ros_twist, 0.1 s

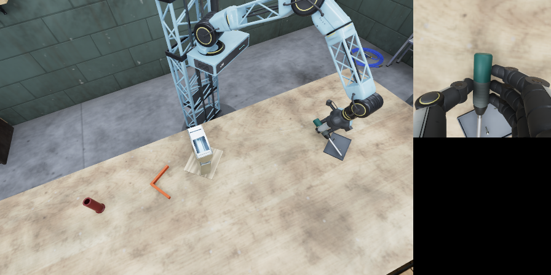R 784 -1 66, -31 15 -94, 42 91 0, 25, tips 0 -26 175, 30 23 178, 0 23 178, -30 23 178. Base. Camera 770 -830 970, -42 39 -82, 78 62 -10

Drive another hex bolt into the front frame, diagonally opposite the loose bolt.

twist: {linear: {x: 0.074, y: 0.095, z: 0.000}, angular: {x: 0.00, y: -0.03, z: -0.80}}
gripper: {position: 0.011}
thumb: {thumb_x: 0.000, thumb_y: 0.000, thumb_z: 0.000}
index: {index_x: 0.000, index_y: 0.000, index_z: 0.000}
middle: {middle_x: 0.000, middle_y: 0.000, middle_z: 0.000}
ring: {ring_x: 0.000, ring_y: 0.000, ring_z: 0.000}
cmd_vel: {linear: {x: 0.000, y: 0.000}, angular: {z: 0.00}}
